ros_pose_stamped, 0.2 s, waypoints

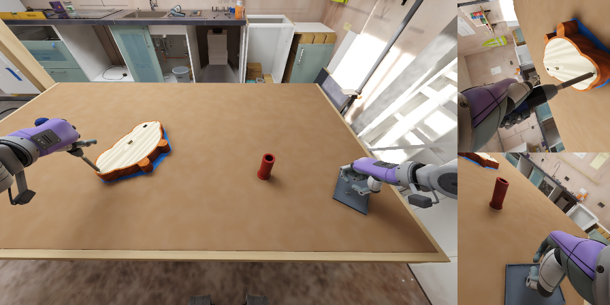R 420 -383 803, 0 0 -100, 92 39 0, 3, tips 18 34 106, 18 60 108, 6 43 74, -10 40 66. L 505 477 945, 61 70 -37, -75 66 3, 0, tips 63 -97 79, 20 -30 76, 5 -28 63, -11 -27 55. Base. Head 0 50. Camera 181 0 1248, 64 0 -77, 0 -100 0
right_pose: {position: {x: 0.4198, y: -0.3829, z: 0.8028}, orientation: {x: -0.552, y: -0.834, z: -0.001, w: 0.002}}
right_gripper: {position: 0.0030}
right_thumb: {thumb_x: 0.0176, thumb_y: 0.0338, thumb_z: 0.1064}
right_index: {index_x: 0.0183, index_y: 0.0601, index_z: 0.1077}
right_middle: {middle_x: 0.0063, middle_y: 0.0434, middle_z: 0.0739}
right_ring: {ring_x: -0.0099, ring_y: 0.0405, ring_z: 0.0657}
left_pose: {position: {x: 0.5052, y: 0.4772, z: 0.9448}, orientation: {x: -0.331, y: 0.758, z: 0.242, w: 0.506}}
left_gripper: {position: 0.0000}
left_thumb: {thumb_x: 0.0634, thumb_y: -0.0971, thumb_z: 0.0789}
left_index: {index_x: 0.0205, index_y: -0.0302, index_z: 0.0755}
left_middle: {middle_x: 0.0052, middle_y: -0.0280, middle_z: 0.0630}
left_ring: {ring_x: -0.0110, ring_y: -0.0272, ring_z: 0.0554}
base: {forward: 0.0000, left: 0.0000, turn_left: 0.000}
head: {pan: 0.000, tilt: 0.871}

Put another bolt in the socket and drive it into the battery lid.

right_pose: {position: {x: 0.4201, y: -0.3853, z: 0.8049}, orientation: {x: -0.615, y: -0.788, z: -0.001, w: 0.002}}
right_gripper: {position: 0.0032}
right_thumb: {thumb_x: 0.0177, thumb_y: 0.0336, thumb_z: 0.1065}
right_index: {index_x: 0.0182, index_y: 0.0603, index_z: 0.1078}
right_middle: {middle_x: 0.0063, middle_y: 0.0434, middle_z: 0.0740}
right_ring: {ring_x: -0.0099, ring_y: 0.0405, ring_z: 0.0658}
left_pose: {position: {x: 0.5049, y: 0.4769, z: 0.9452}, orientation: {x: -0.332, y: 0.760, z: 0.241, w: 0.505}}
left_gripper: {position: 0.0004}
left_thumb: {thumb_x: 0.0640, thumb_y: -0.0962, thumb_z: 0.0794}
left_index: {index_x: 0.0210, index_y: -0.0314, index_z: 0.0684}
left_middle: {middle_x: 0.0053, middle_y: -0.0311, middle_z: 0.0583}
left_ring: {ring_x: -0.0111, ring_y: -0.0304, ring_z: 0.0518}
base: {forward: 0.0000, left: -0.0002, turn_left: 0.000}
